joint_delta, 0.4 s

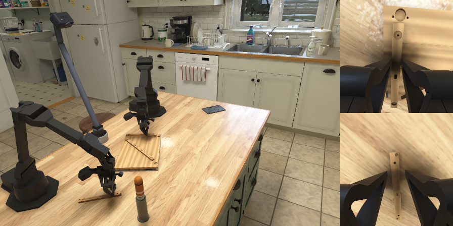R joints 25 13 113 0 53 163, 393 -312 27, 1 1 -100, 67 -74 0, 32. L joints 61 15 105 -1 60 -88, 257 129 50, 2 1 -100, 51 -86 0, 14. Camera 1051 -849 784, -48 76 -44, 86 51 -5

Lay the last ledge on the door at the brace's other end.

R500516503500487500495 L500507501499491501498
